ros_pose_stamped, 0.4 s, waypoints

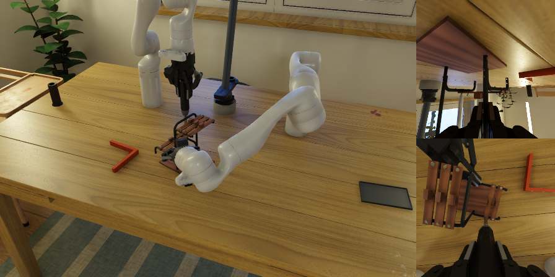R 346 -29 253, 0 -1 -100, -10 -100 1, 30. L 472 -6 96, -69 -59 -42, 64 -77 0, 6. Camera 1344 449 814, -77 -30 -57, -36 93 -1
right_pose: {position: {x: 0.3459, y: -0.0293, z: 0.2533}, orientation: {x: 0.999, y: -0.048, z: -0.002, w: 0.004}}
right_gripper: {position: 0.0304}
left_pose: {position: {x: 0.4721, y: -0.0064, z: 0.0963}, orientation: {x: 0.791, y: 0.287, z: -0.507, w: 0.187}}
left_gripper: {position: 0.0062}

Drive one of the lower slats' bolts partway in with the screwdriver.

right_pose: {position: {x: 0.3459, y: -0.0291, z: 0.2534}, orientation: {x: 0.999, y: -0.048, z: -0.002, w: 0.002}}
right_gripper: {position: 0.0205}
left_pose: {position: {x: 0.4715, y: -0.0054, z: 0.0884}, orientation: {x: 0.793, y: 0.289, z: -0.502, w: 0.186}}
left_gripper: {position: 0.0000}
